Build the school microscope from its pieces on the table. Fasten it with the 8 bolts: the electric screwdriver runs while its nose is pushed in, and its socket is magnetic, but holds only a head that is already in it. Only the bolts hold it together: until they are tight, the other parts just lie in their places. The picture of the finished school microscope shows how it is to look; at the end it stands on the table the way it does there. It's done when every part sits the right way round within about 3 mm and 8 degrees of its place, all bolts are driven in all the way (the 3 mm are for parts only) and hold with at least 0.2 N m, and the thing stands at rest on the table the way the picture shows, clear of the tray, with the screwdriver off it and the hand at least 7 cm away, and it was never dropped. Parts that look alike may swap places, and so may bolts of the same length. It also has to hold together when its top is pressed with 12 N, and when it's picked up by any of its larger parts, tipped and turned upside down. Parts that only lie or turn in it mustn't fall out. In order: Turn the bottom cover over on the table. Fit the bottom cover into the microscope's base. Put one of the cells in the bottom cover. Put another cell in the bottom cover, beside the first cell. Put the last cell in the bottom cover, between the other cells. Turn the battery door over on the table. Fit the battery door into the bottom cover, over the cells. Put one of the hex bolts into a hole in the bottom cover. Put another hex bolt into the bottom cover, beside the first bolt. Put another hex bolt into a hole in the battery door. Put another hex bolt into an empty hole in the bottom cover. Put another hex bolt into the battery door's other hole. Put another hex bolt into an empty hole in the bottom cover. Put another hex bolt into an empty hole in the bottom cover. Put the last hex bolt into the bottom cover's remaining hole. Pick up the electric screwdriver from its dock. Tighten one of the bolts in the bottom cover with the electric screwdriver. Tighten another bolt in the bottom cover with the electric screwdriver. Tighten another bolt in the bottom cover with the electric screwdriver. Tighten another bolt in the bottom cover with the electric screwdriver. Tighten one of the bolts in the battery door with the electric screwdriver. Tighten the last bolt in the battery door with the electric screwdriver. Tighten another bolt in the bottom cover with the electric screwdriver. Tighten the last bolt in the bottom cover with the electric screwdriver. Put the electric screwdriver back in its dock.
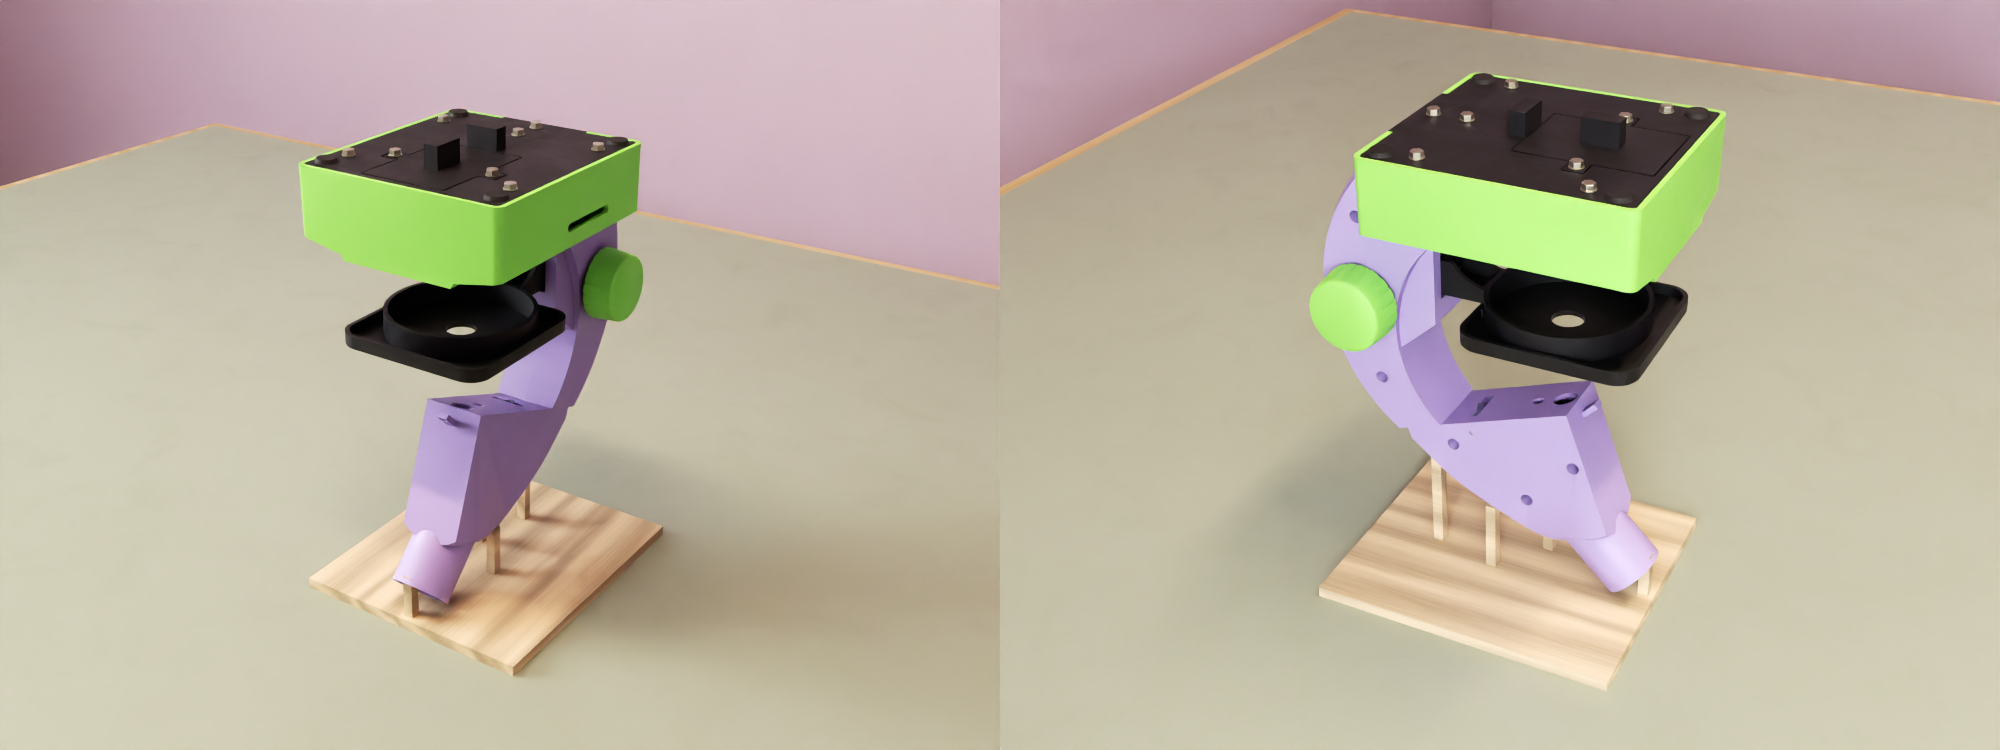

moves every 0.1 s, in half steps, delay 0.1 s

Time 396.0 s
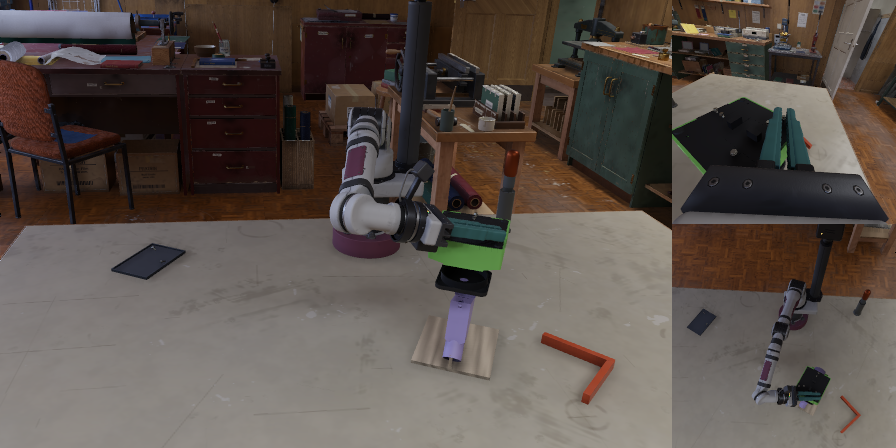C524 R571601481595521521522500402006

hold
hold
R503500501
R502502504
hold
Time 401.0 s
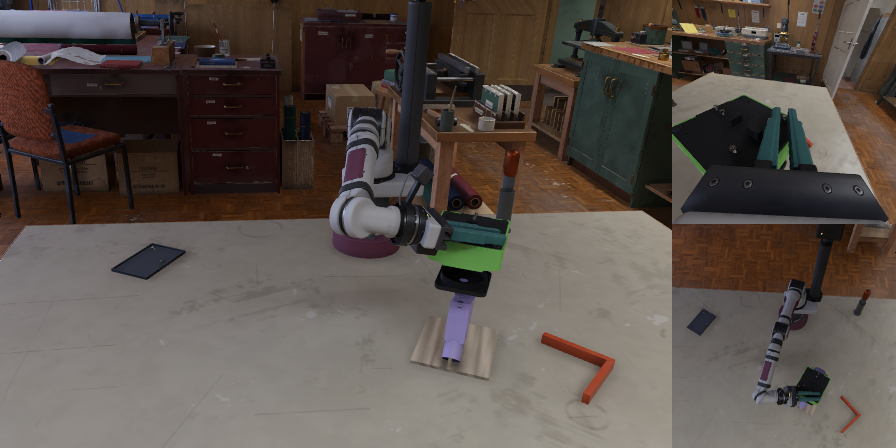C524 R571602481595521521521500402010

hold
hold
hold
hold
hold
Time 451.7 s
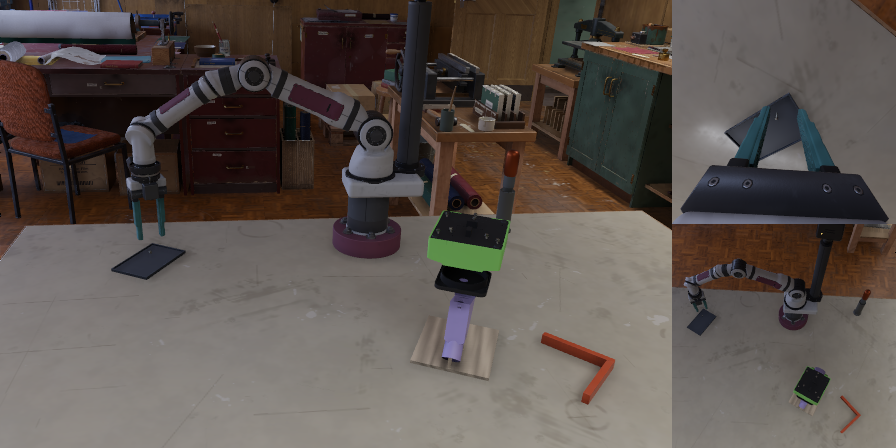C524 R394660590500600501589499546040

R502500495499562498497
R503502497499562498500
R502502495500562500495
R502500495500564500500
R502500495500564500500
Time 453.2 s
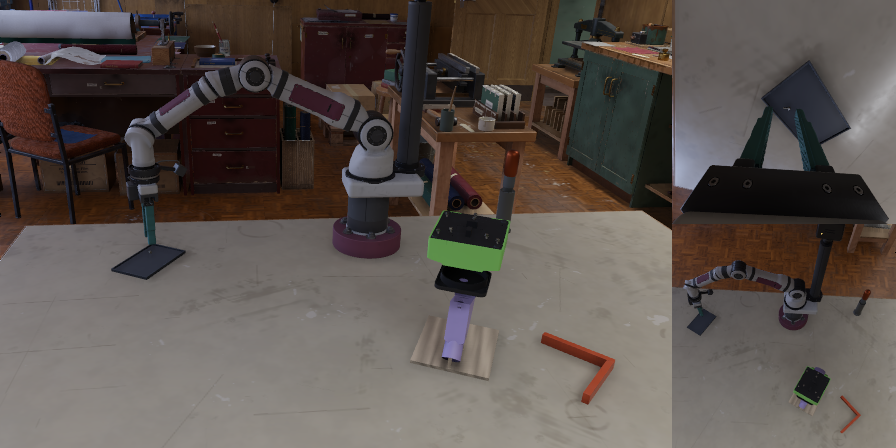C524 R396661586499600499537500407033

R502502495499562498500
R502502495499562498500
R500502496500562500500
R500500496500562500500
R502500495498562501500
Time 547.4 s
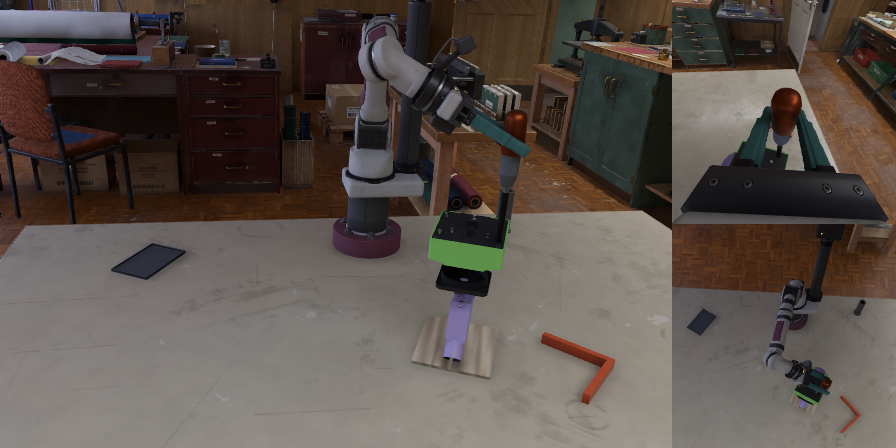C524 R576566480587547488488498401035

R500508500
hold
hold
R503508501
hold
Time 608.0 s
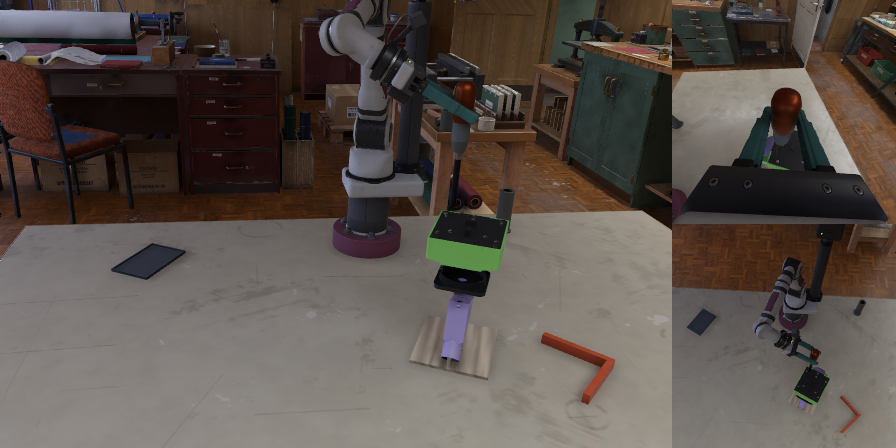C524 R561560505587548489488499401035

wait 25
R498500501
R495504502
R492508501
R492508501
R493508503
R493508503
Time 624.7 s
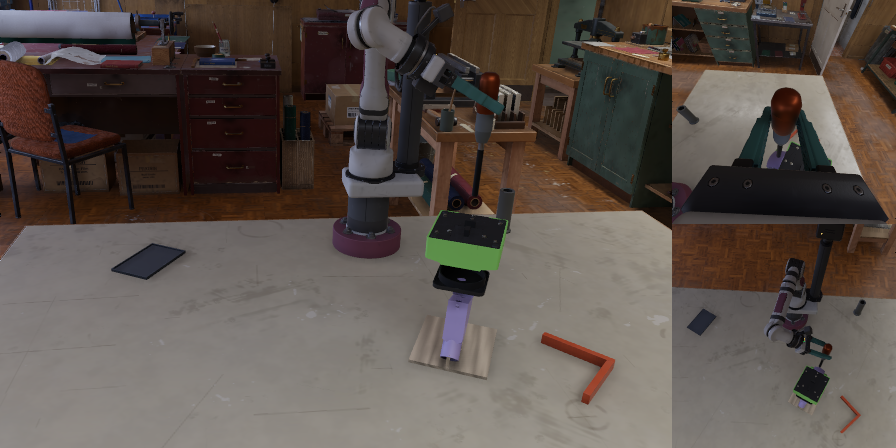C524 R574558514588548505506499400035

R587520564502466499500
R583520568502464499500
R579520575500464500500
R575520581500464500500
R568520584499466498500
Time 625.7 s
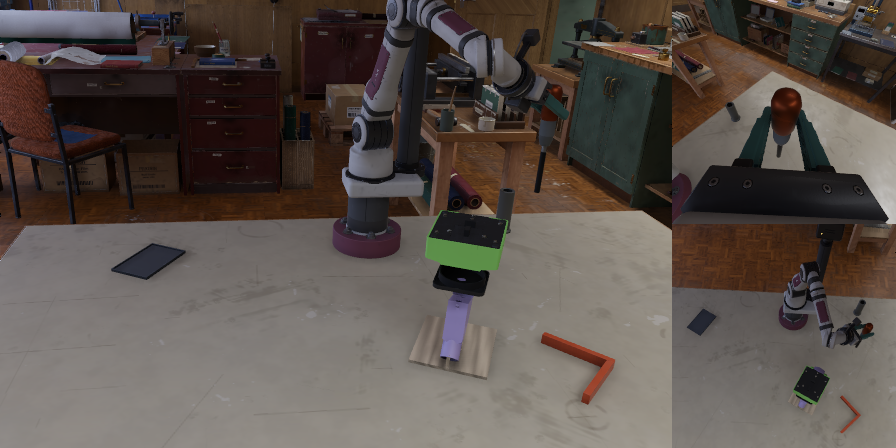C524 R612569555569548555563499422035

R538520601500464500500
R534522603500464500500
R529522605502464499500
R523520606502464499500
R516520606500464500500
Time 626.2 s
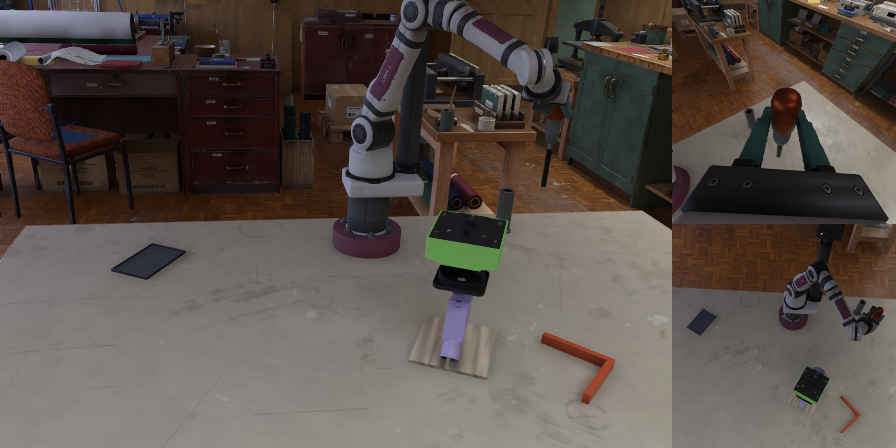C524 R621574582548548574584499446035

R512520606500464500500
R506522607502464499500
R499522607502464499500
R493522608500464500500
R486520607500464500500
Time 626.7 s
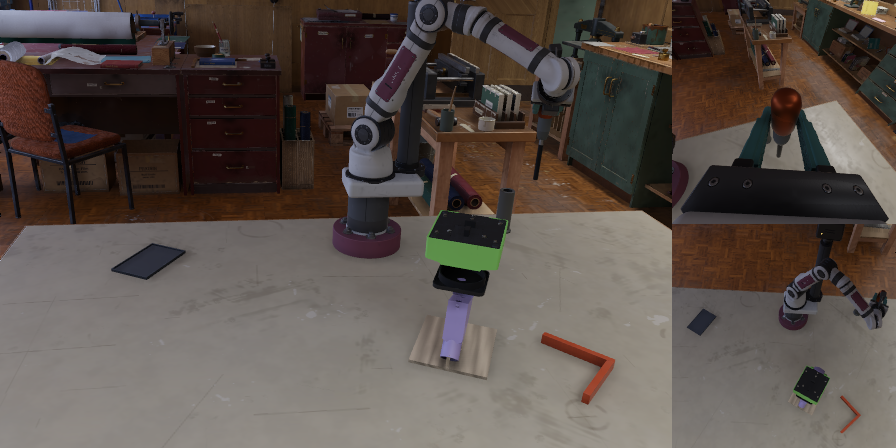C524 R623580610522548585597499475035

R479522601501466502500
R476524594503468501500
R477530578502472499500
R482536558500478500500
R487546536500486500500
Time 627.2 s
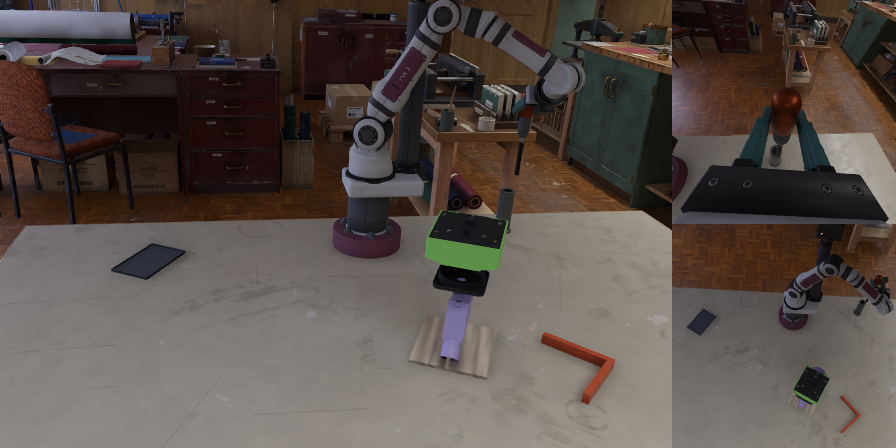C524 R617586634497547588600499504035

R492554517
R498566505
R500574500
R499578498
R499580498
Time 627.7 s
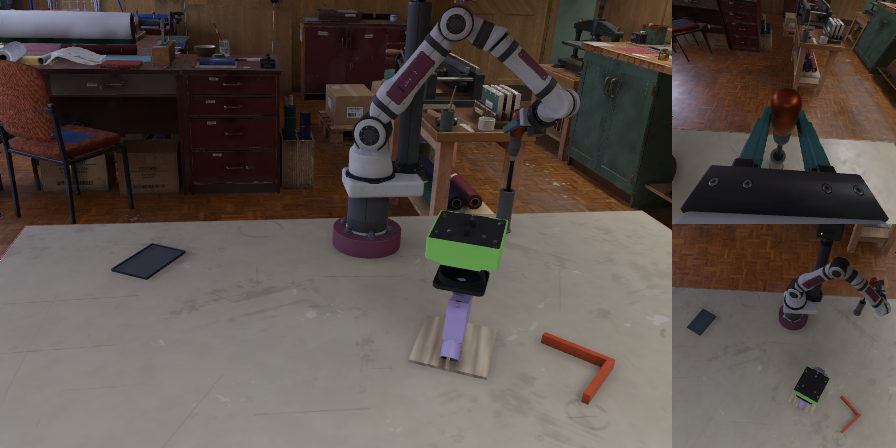C524 R615602639491547588599499510035

R499576498
R499566498
R500554500
R500542500
R500532500
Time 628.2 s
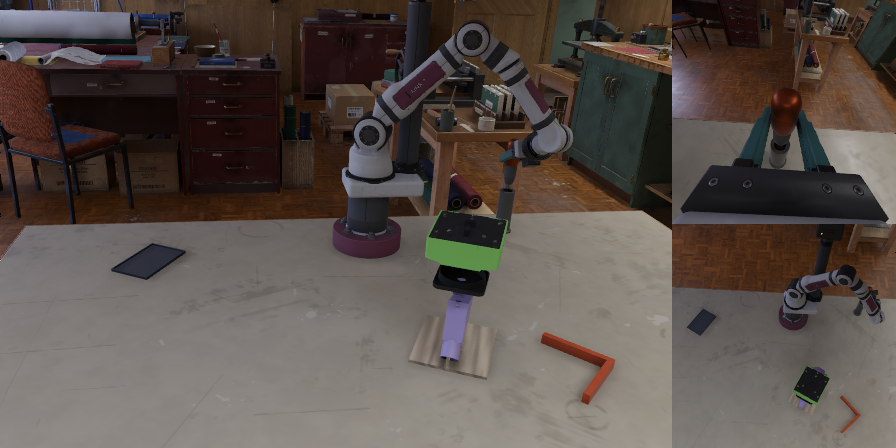C524 R615620639491547588599499510035

R500522500
R500516500
R500508500
hold
R500500500
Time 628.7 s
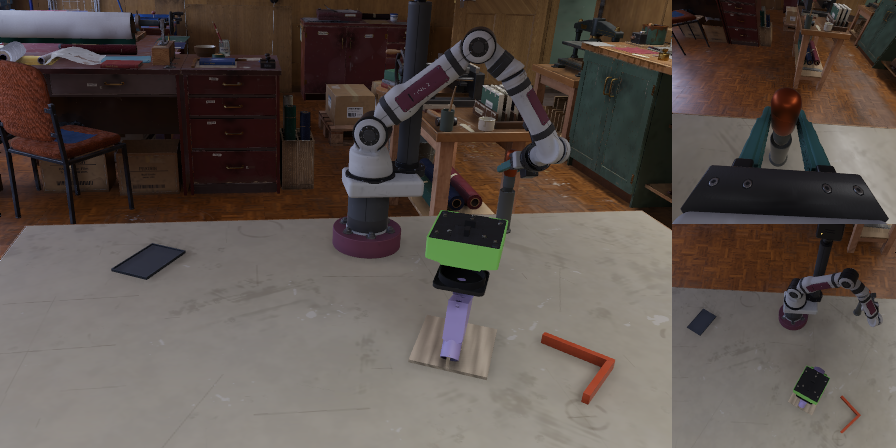C524 R615626639492547588599499510035

hold
hold
hold
R500500500500500500522
hold
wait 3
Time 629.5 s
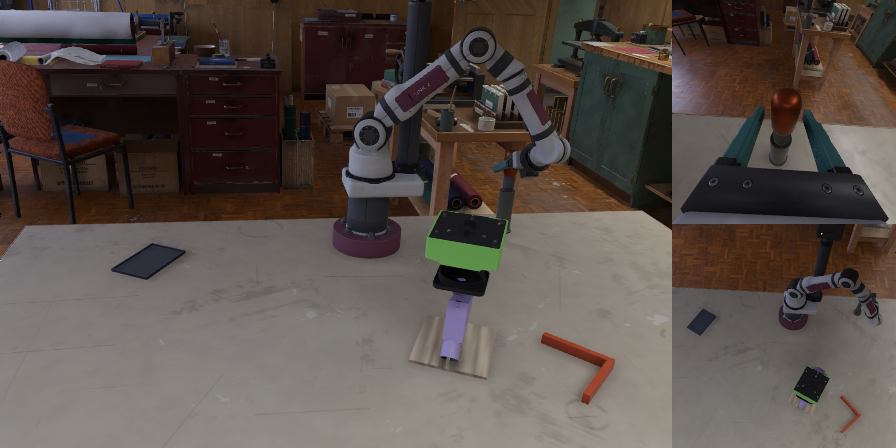C524 R615626639492547588599499510057

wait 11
R500500500500500500505
R499498494
R501492487
R503482477
R505474467500500500507
R505470463
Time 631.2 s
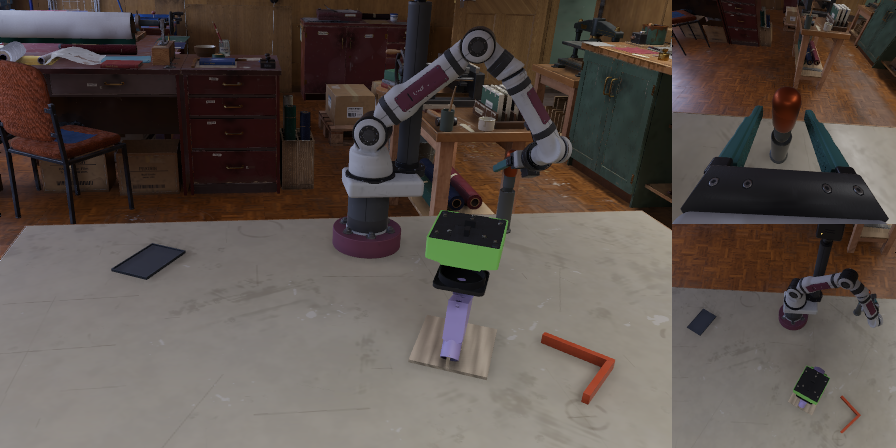C524 R615624637492547588599499510062

R504468465
R503472472
R502478484
R501488493
R501494497500500500505
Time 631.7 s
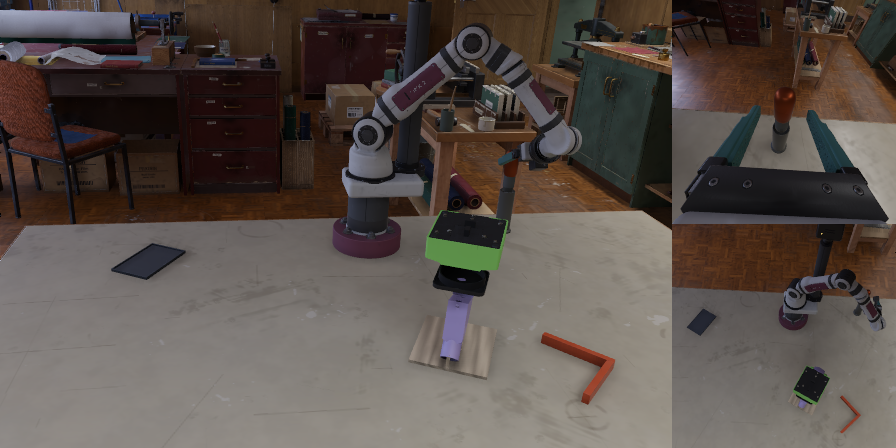C524 R616617629492548588599499510069

hold
hold
R499500503500498500497
hold
R500500500
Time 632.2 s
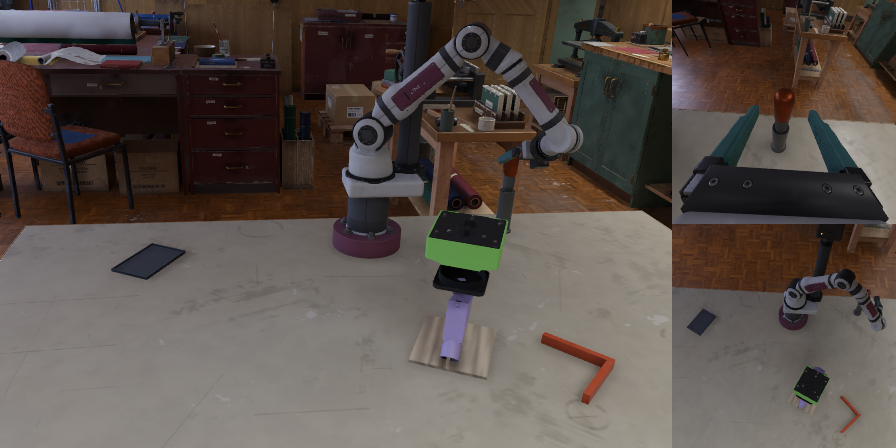C524 R616616629491548588599499510071

hold
hold
hold
hold
hold
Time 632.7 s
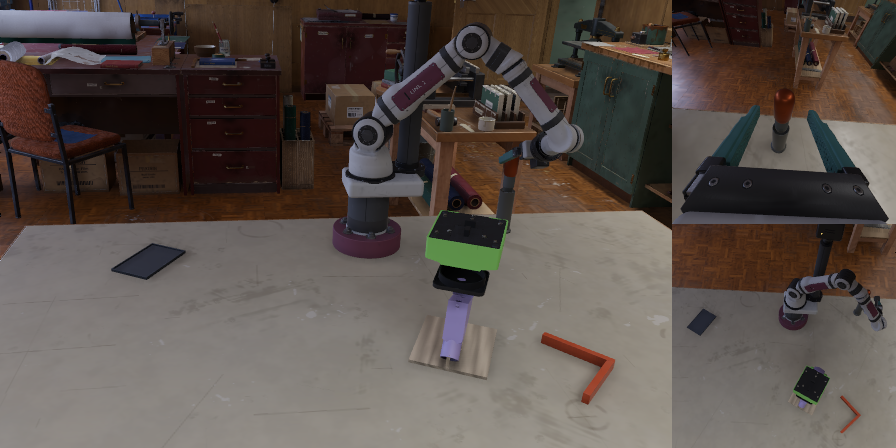C524 R616616629491548588599499511071

hold
hold
hold
hold
hold
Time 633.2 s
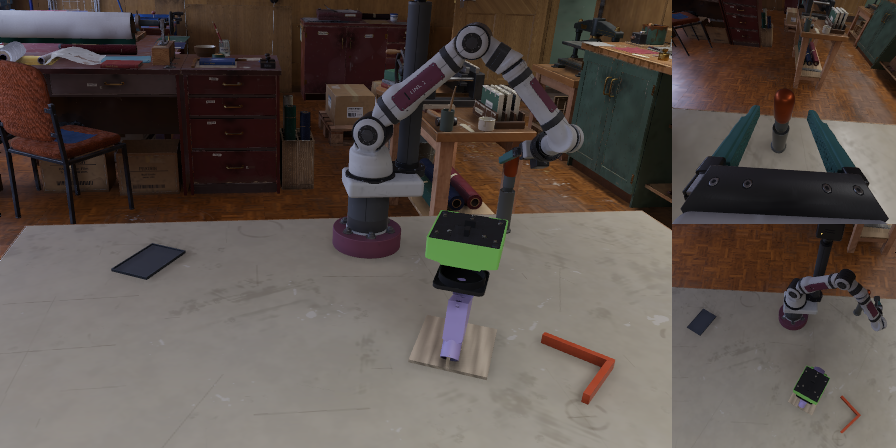C524 R616616629491548588599499511071

done
